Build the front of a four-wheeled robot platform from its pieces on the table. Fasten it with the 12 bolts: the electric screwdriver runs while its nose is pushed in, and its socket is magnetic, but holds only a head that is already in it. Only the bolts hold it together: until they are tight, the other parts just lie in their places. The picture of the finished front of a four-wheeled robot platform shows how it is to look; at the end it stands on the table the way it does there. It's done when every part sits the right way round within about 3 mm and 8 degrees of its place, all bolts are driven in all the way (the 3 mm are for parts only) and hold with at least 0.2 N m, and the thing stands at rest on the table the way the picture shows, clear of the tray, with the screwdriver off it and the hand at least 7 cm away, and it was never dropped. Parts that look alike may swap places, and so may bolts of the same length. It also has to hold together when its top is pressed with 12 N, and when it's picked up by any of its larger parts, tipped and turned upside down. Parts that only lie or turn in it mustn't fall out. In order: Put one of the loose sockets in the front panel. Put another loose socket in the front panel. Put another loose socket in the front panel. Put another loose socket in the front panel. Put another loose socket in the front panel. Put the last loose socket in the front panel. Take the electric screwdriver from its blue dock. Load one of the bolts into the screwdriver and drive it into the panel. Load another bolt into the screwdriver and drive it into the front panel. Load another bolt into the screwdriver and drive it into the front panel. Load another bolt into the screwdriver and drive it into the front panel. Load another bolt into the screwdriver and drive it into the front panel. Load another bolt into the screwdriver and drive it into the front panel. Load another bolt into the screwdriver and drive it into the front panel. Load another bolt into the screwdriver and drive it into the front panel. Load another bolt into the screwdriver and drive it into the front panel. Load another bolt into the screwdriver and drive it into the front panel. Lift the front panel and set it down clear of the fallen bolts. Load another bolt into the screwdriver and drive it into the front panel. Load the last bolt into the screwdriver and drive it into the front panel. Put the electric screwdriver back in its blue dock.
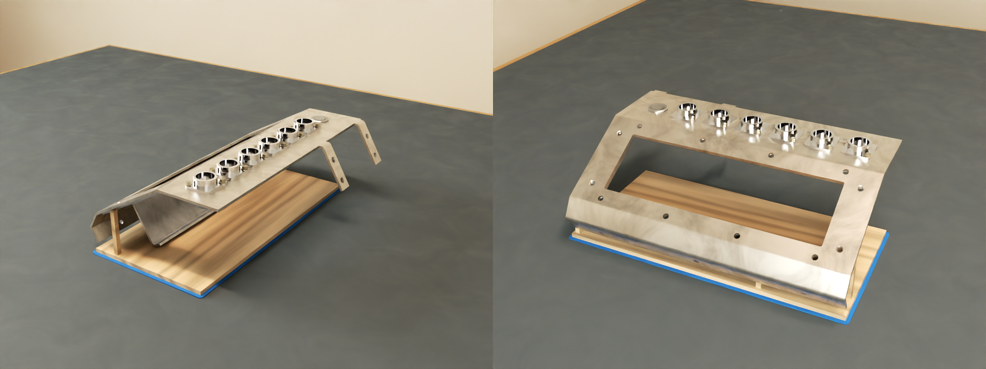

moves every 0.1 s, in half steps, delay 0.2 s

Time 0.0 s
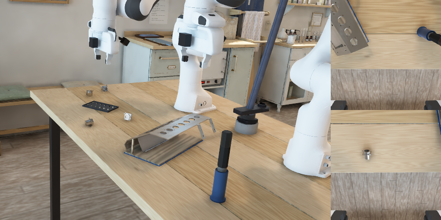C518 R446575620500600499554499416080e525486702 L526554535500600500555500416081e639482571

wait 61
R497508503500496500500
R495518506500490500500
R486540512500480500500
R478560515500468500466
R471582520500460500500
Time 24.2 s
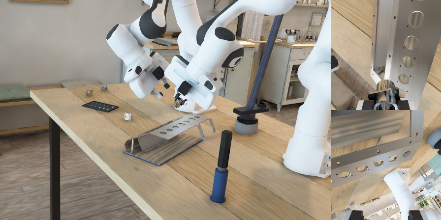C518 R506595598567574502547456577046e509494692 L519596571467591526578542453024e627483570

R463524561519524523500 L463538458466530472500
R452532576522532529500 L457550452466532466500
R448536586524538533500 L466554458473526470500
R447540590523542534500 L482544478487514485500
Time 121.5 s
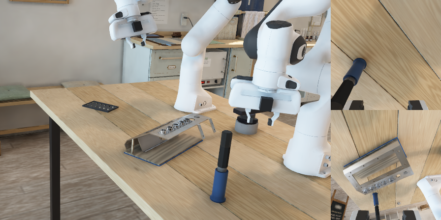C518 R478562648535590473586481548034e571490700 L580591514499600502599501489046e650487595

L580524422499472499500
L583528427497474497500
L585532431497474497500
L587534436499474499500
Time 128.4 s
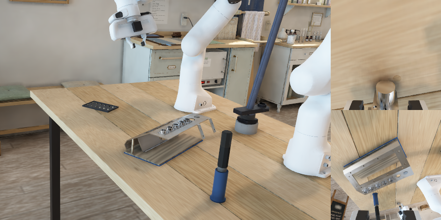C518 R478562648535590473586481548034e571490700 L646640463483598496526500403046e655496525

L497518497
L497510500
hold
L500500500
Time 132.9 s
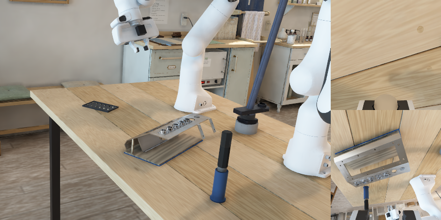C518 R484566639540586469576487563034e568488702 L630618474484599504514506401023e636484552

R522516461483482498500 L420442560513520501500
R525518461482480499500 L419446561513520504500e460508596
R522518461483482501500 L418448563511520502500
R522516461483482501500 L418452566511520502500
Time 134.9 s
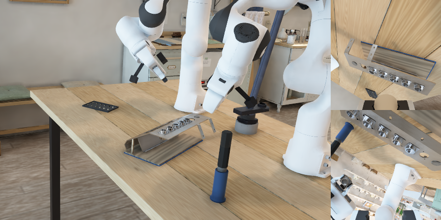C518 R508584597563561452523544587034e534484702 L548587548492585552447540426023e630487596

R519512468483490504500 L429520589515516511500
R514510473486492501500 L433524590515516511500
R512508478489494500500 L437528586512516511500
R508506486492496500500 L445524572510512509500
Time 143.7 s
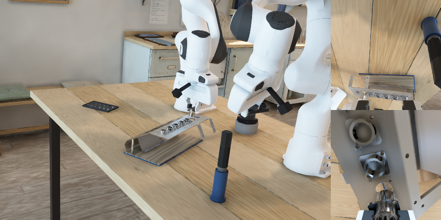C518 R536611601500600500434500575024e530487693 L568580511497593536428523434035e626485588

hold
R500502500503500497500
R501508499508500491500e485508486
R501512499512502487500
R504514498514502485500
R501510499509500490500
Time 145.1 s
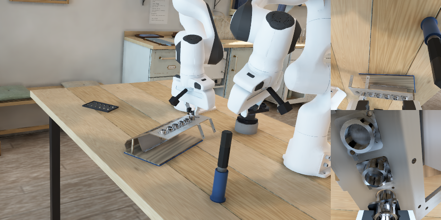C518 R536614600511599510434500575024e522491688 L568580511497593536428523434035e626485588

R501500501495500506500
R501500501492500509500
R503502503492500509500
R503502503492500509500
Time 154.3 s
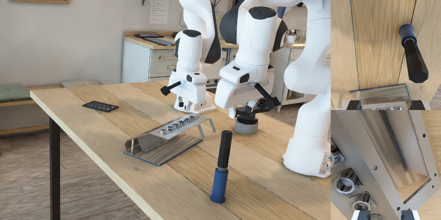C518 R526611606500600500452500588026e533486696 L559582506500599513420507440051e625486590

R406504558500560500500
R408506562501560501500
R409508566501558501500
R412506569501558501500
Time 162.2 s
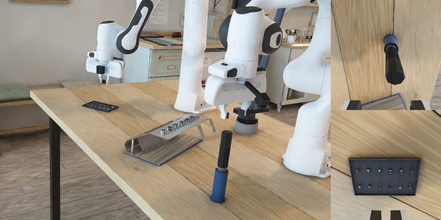C518 R438619701499600500591501458009e517486716 L554583503500600500418500443051e632483578

R525576464500488500500e432528503 L486566492501458501500
R520578475500490500500 L494560497500476500500
R509566487 L500548500
R505552494 L501540501
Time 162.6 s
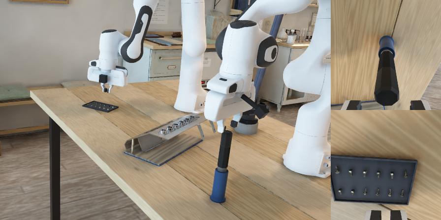C518 R442632695499600500594501465009e505491716 L551594501500600501437501423051e627483568

R501532499 L501530501
R500514500 L500516500
hold
hold
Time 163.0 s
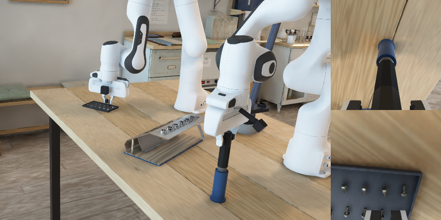C518 R443641694500600500594500466009e498495715 L552602501500600500437501422051e626483563

hold
L500498500500500500460
L500500500500500500460
L500500500500500500460
L501500501500500500460
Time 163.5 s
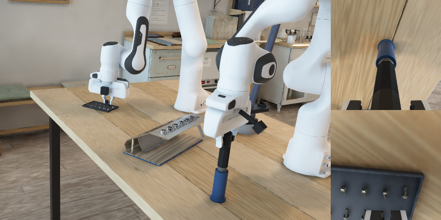C518 R443641694499600500594501466009e498495715 L552602501500600500437500422047e626483563

L500500500500500500468
hold
hold
hold
hold
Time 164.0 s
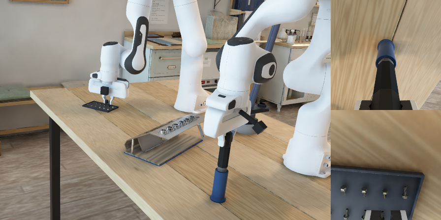C518 R443641694499600500594501466009e498495715 L552602501500600500437500422028e626483563

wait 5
R500502500
R499506501
R500510503
R500510503
R499508501
hold
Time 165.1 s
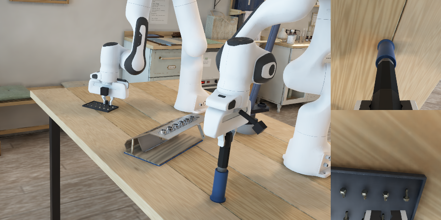C518 R443642694499600500594501466009e497496715 L552602501500600500437500422028e626483563

R500502500
hold
hold
hold
hold
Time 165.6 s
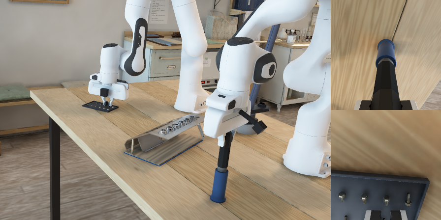C518 R443644694499600500594501466009e495497715 L552602501500600500437500422028e626483563

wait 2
R503502500499502499500
hold
R501504501
R500504500
R500504500
R500504500
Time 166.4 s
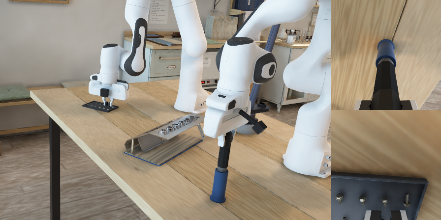C518 R443644694500600499594500465009e495497715 L552602501500600500437500422028e626483563

R500504500
R501504499
hold
R499502499
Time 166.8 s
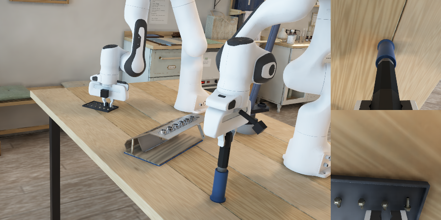C518 R443645694500600499594500465009e494498715 L552602501500600500437500422028e626483563

hold
R500502500
R500502500
hold
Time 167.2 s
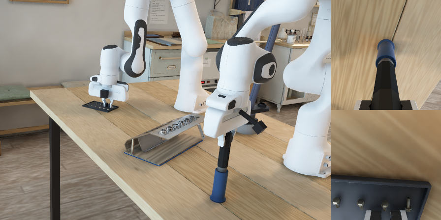C518 R443645694500600499594500465009e494498715 L552602501500600500437500422028e626483563

hold
R499500501
hold
R501500501
hold
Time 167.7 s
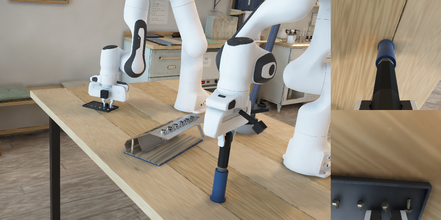C518 R443646694500600499594500465009e494498715 L552602501500600500437500422028e626483563

R500500500
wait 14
R500502500
hold
hold
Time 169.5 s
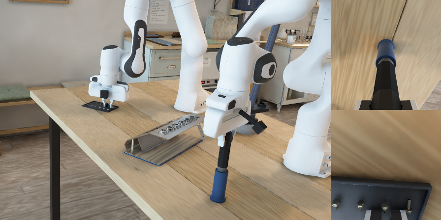C518 R443646694500600499594500465009e494498715 L552602501500600500437500422028e626483563

hold
hold
R500500500500500500491
hold
hold
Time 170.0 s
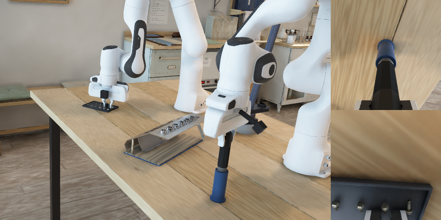C518 R443646694500600499594500465008e493498715 L552602501500600500437500422028e626483563

hold
hold
hold
hold
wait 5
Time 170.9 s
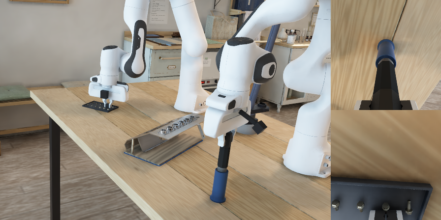C518 R443646694500600499594500465002e493498715 L552602501500600500437500422028e626483563

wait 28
R500498500 L501494501
R500494500 L500480500
R500486500 L500462500
R500476500 L499446499
R500464497499504499500 L500436500
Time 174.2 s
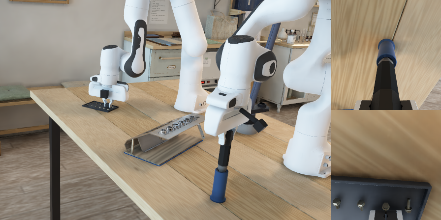C518 R443645694500600499594500465002e494497715 L552599501500600500437501422028e627483566

R504454490497510494500 L499426499
R509452481494518489500 L499416499
R519460468489530482500 L500400500
R525472458485540475500 L485400511500502500500e515504546
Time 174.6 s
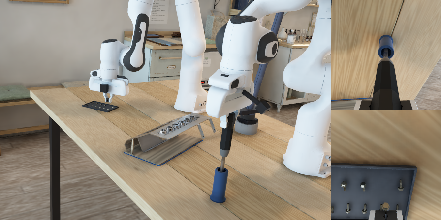C518 R444636692503600496591496459002e503492717 L552584501500600501437501422028e631483576

R526476454485542472500 L455420532500504500500
R526476454486542471500 L430450555499504499500
R526476454487542469500 L419470570500506500500
R529478454490542466500 L418482577500508500500
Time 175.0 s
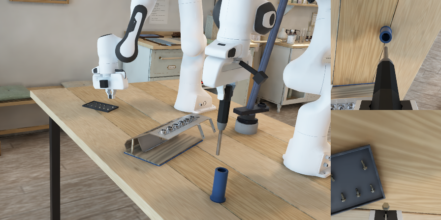C518 R450630683519597483571474435002e507490717 L543567508500600500436500423028e632483582

R529476456491540465500 L420486581500506500500
R531476458493538463500 L423486584501506501500
R528476458494538462500 L430484585501508501500e484502494
R528476458496536461500 L436484585501508501500
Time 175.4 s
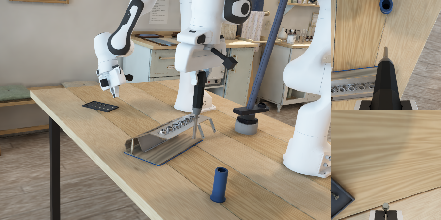C518 R455626675533590470545458421002e509489716 L529564522501600500433500426028e631483579

R529476459497536459500 L436482588499506501500
R532476459500534456500 L440482589500506500500
R534476460501532455500 L442480596501508501500
R534476460502530456500 L444480596501508501500
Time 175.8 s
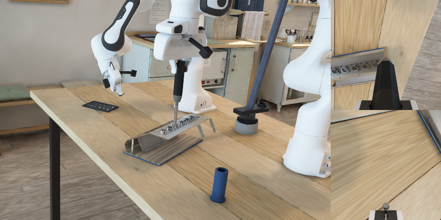C518 R462621665547577457508448415002e509489716 L515561541501600500429500429028e627483577

R534476463504528455500 L447482598501508501500
R535478465505528453500 L452482600500508500500
R534480463504526452500 L457484602500508500500
R534480463505522450500 L462484606501508501500
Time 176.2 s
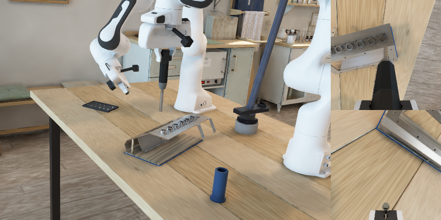C518 R469615657559561447472454416002e507490716 L503557561501600500426500433028e622484571

R535478465508520450500e475514510 L468482609501506501500
R537476466509518449500 L473480609500506500500
R537478466509516449500 L479482608500508500500
R537480466508514453500 L485484608503508500500e453522484
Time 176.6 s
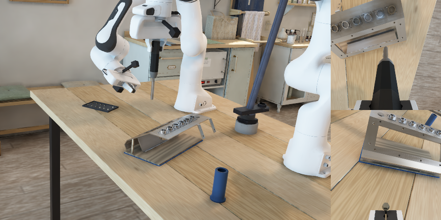C518 R478610648568539438443477422002e502492717 L495553587500600499422500437028e612487563

R540482466507510463500 L489482612503508500500
R540484466505506474500 L493482614500506500500
R537488469502502486500 L500484615500506500500
R531492472 L505488610500506500500
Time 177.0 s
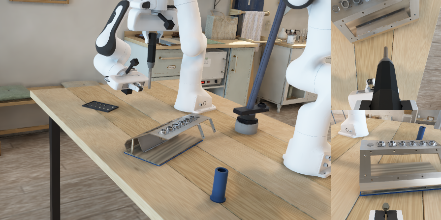C518 R485606641572524435433497426002e500494717 L493550607500600500419500441028e605491561

R529494475500500497500 L506486606501508501500
R523496481 L506494587
R515498487 L505510548
R510500493 L502520515
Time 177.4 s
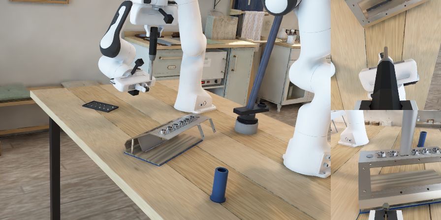C518 R491604636573521434433501426002e501493714 L493547630500600500417500445028e596495565

L499512501
R501500499 L500502500500502500500
hold
R500500500 L500498500
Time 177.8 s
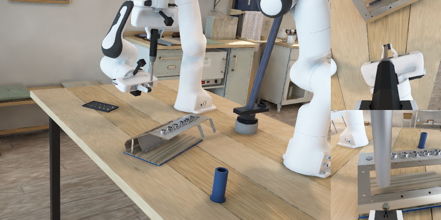C518 R493604634573521434433500426002e502493713 L494550634500600500416500445028e593497567

hold
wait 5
L500502500
L499508499
L497516497
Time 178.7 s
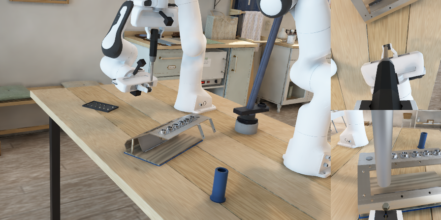C518 R493604634573521434433501426002e502493713 L494550634500600500416500446028e593497567

L497522500
L499522501
L499516501
R500498500 L499506499
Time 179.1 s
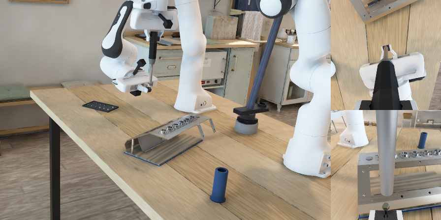C518 R493604634573521434433501426002e502493713 L493554634500600500416500446028e592497567

hold
L500498500
hold
hold
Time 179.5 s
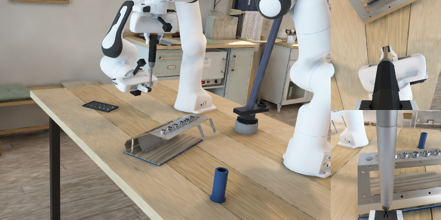C518 R493604634573521434433501426002e503492713 L493556634500600500416500446028e592498567

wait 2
L500500500
hold
L500502500
L500502500
L500504500
L499502501
L499502501
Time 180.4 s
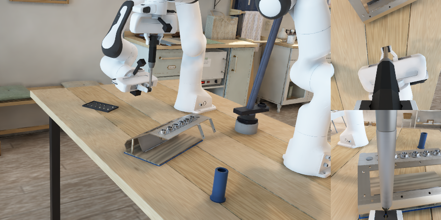C518 R493604634573521434433501426002e503492713 L493556634500600500416500446028e592498567

R500500500
hold
L501500499
hold
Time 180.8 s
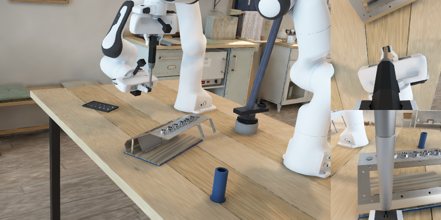C518 R493604634573521434433501426002e502492713 L493557634500600500416500446028e592498567

hold
hold
L500500500500494500500
L500500500500472500500
L500498500500450500500
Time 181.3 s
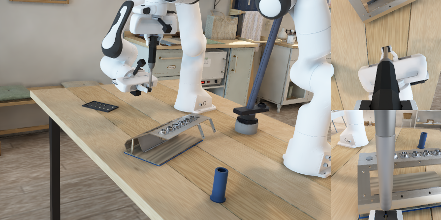C518 R493604634573521434433501426002e502492713 L493557634500600500416500446028e592498566

L500498500499432501500
L500498500499424501500e503498508
L500498500499422501500
L499498499500422500500
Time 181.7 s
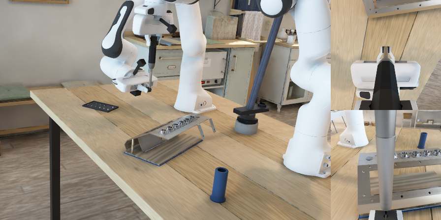C518 R493604634573521434433500426002e502493713 L493557634500600500445500416028e593497568

L499498499500422500500
L500498500497434500500
L500498500497474500500
L500500500499510501500
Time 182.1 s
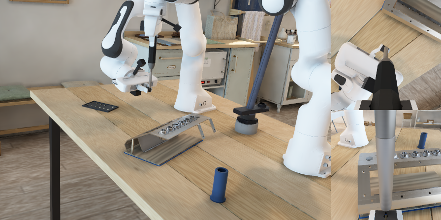C518 R493604634573521434433501426001e502493713 L493557634500600500494500400028e594496570

hold
L500498500499506501500
hold
hold
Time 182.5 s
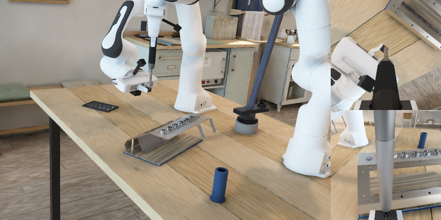C518 R493604634573521434433501426002e502492713 L493557634500600500501500400028e595496571

hold
R500502500500500500514
R500502500500500500508
hold
L500498500500498500500
